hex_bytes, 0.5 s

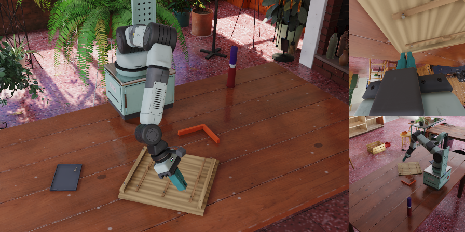R 41 991 1113, 51 84 -18, 34 0 94, 6. Camera 1068, 1 54 84, 100 -2 0

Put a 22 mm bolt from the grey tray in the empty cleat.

77180E9777936F474AFFF
